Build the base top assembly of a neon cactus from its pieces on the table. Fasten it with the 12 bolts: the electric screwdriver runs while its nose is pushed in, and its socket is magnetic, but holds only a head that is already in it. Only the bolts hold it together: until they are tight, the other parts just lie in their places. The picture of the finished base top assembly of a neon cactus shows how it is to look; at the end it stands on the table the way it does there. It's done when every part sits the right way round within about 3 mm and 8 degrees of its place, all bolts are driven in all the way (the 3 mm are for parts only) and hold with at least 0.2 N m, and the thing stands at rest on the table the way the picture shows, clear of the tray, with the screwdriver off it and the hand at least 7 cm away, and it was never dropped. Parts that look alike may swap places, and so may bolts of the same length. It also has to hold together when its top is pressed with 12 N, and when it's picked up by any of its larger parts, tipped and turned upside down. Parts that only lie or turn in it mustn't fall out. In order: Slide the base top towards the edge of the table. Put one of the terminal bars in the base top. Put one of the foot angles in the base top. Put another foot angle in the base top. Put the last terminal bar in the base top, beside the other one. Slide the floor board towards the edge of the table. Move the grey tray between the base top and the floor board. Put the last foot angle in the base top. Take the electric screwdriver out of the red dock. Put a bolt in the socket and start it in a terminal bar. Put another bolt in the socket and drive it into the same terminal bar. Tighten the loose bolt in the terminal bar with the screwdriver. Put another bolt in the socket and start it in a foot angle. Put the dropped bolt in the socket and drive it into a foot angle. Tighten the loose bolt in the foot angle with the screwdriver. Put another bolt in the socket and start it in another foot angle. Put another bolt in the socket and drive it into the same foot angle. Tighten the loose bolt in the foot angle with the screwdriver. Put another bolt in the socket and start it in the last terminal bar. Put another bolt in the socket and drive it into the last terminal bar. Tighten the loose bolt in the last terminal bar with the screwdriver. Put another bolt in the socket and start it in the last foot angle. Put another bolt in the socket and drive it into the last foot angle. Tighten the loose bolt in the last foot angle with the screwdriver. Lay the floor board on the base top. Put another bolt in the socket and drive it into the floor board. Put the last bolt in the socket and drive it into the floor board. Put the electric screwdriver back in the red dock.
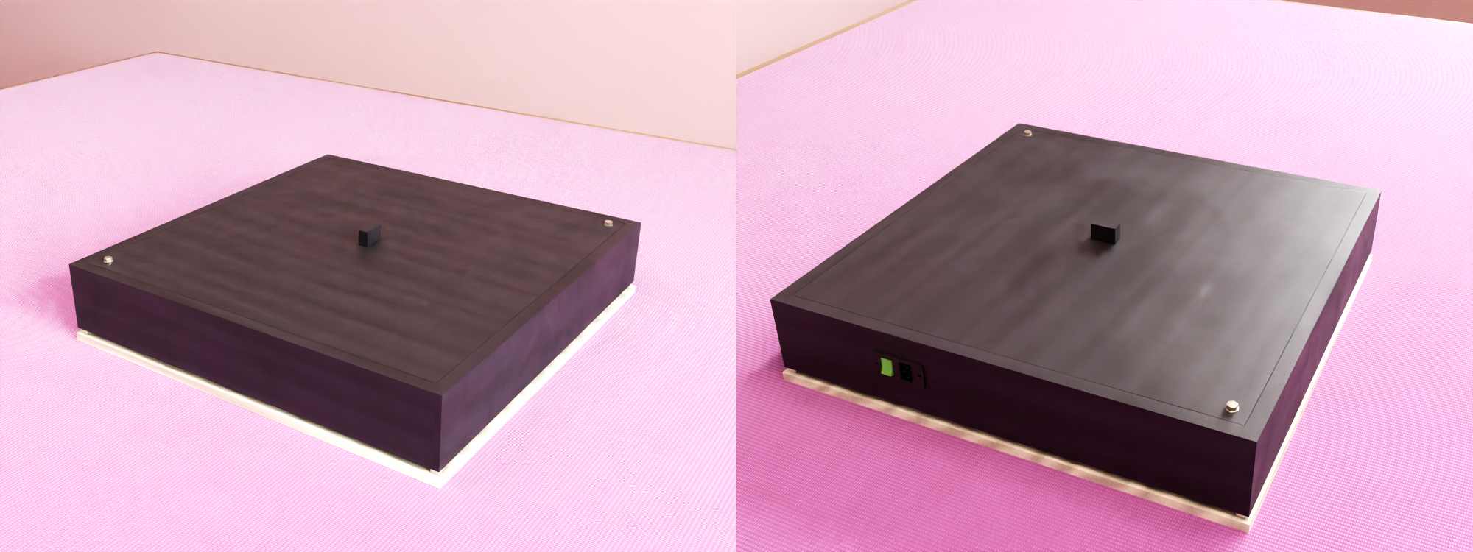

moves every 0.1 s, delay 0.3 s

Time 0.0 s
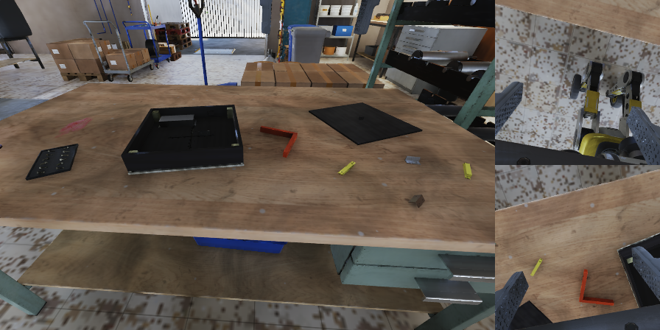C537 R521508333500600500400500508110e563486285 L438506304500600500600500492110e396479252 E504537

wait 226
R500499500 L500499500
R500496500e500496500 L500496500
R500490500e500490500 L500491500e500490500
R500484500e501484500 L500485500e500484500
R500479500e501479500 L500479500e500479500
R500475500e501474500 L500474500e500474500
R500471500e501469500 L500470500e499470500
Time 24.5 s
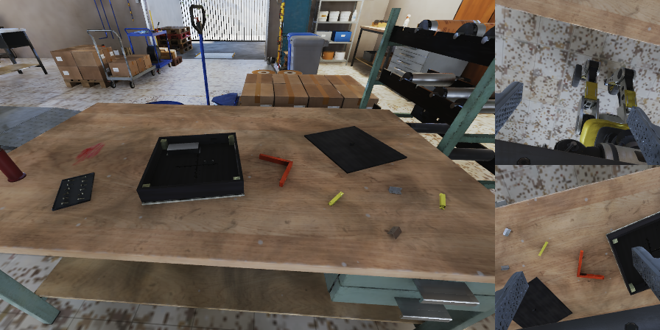C537 R521499332498600503400498508110e558480281 L438497303501600500600499492110e400474252 E504537

Re512490509 Le489487502
hold
hold
R500500500
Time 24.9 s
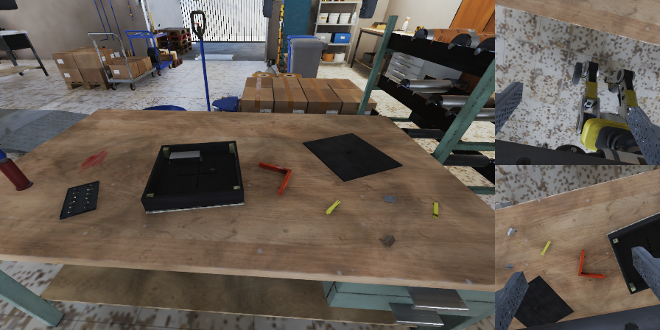C537 R521506333500600500400500508110e563484285 L438504304500600500600500492110e396477252 E504537

hold
hold
hold
L496500500500498500500
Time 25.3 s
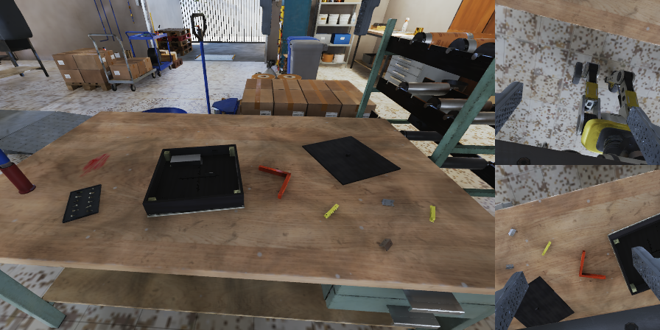C537 R521508333500600500400500508110e563486285 L438506304500600500600500492110e395479252 E504537

L491500500501495499500
L485501500502492498500
L480502500502489498500e490506488
L476503499502487498500
L473505499502485497500e487511484
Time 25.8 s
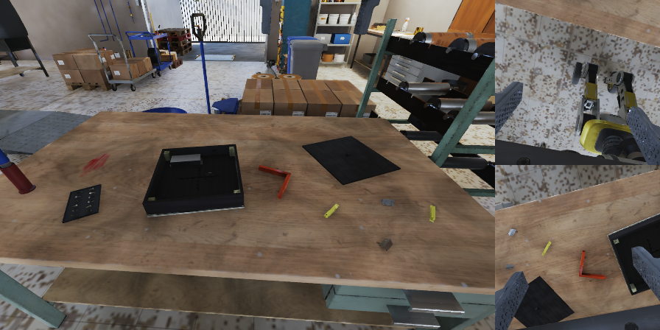C537 R521508333500600500400500508110e563486285 L434506304502600501600498499110e393480251 E504537

L468508498502483496500
L466511497502481495500e482518482
L465515497501480494500
L465519497500480493500e481525484
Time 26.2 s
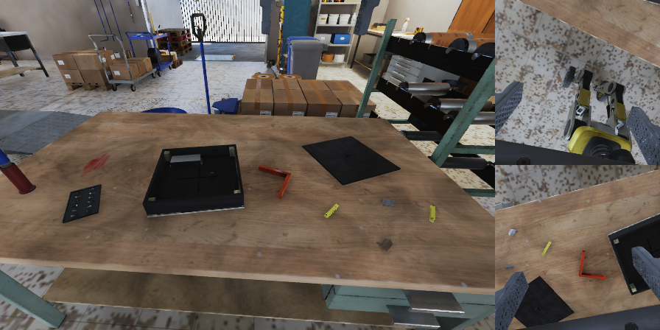C537 R521508333500600500400500508110e563486285 L424508304505600504598494517110e387485245 E504537

L466525497499480492500e482528485
L469529498498480492500
L474533499497481492500e482534492
L480537502496482491500
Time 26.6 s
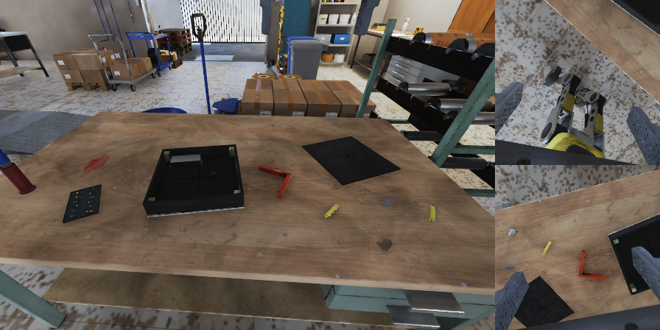C537 R521508333500600500400500508110e563486285 L408517302515599508586483548110e379496238 E504537

L487539504495484491500
L495541507494486492500e489538506
L503542510494488493500e491536511
L510541513493491494500e493536517
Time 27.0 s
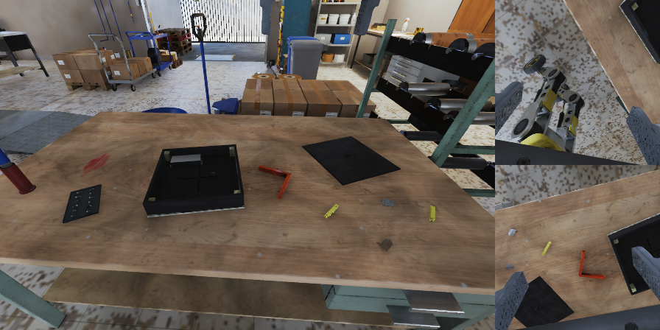C537 R521508333500600500400500508110e563486285 L400531303525597508570477568110e371513236 E504537

L518538515493493495500e496533523
L524536516493495497500
L530531516494497499500e501527531
Re503497501 L533527517495498500500e504518532
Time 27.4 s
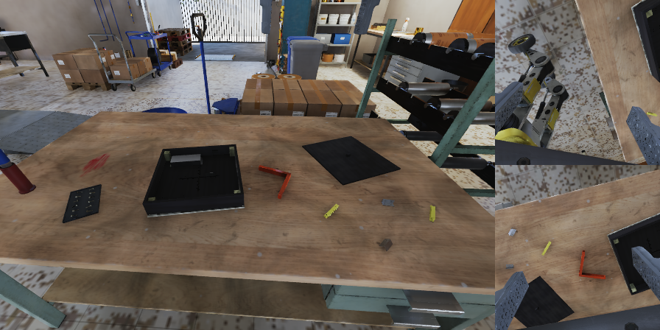C537 R521508333500600500400500508110e563486285 L402547308533594503555478580110e368527243 E504537

L535523516495499502500e507511533
Re498502500 L539520517496501505500e510510539
L539516515498502507500e511504537
L533513511499501508500e511501532
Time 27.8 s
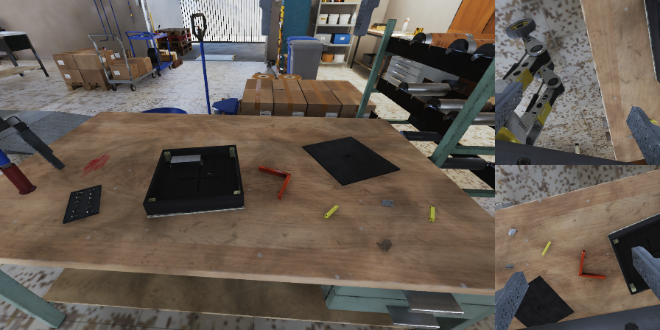C537 R521509333500600500400500508110e563486285 L414561314534594497551484584110e370538256 E504537

L530510509500501508500e512496530
L527507508501501508500e513493527
L524505507502501509500e513491524
Re500501500 L521505505502501509500e512489521
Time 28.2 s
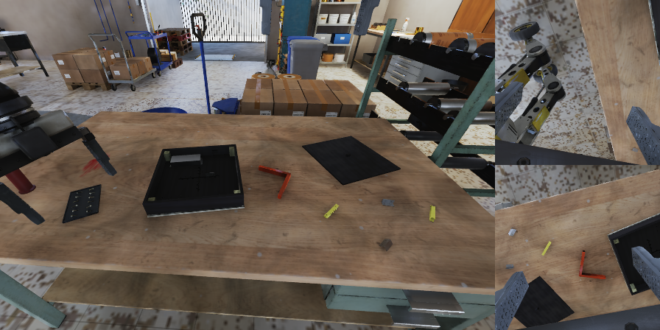C537 R521508333500600500400500508110e563486285 L430567319524597493554493584110e376538271 E504537

L517505504502501508500
L513502504503501507500e510491515
Re498499499 L510500504503501506500
L508501502503500506500e507489509
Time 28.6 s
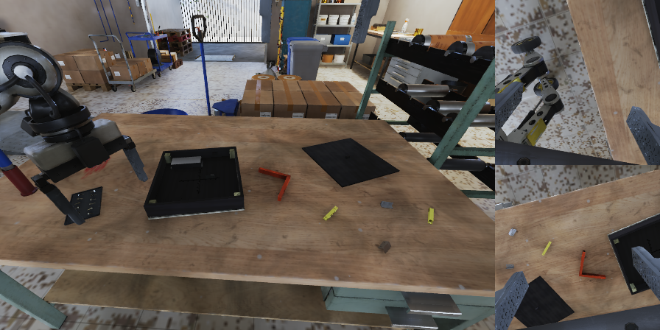C537 R521509333500600500400500508110e563487285 L440571322511599495556498583110e381535281 E504537

Re497503499 L506501502502500504500
L504499502501500502500e503491503
L501501500500500501500
hold
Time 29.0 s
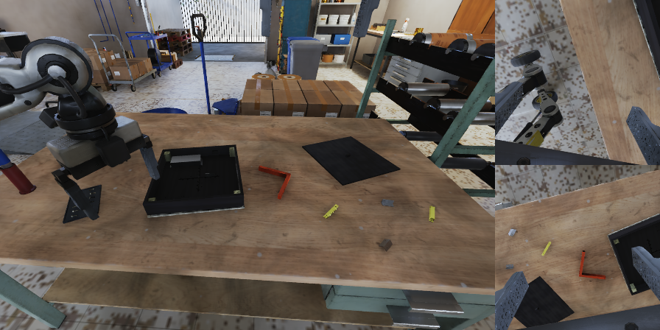C537 R521509333500600500400500508110e564486285 L444571323501600500557500582110e384531285 E504537

hold
L500500500
hold
B502500500
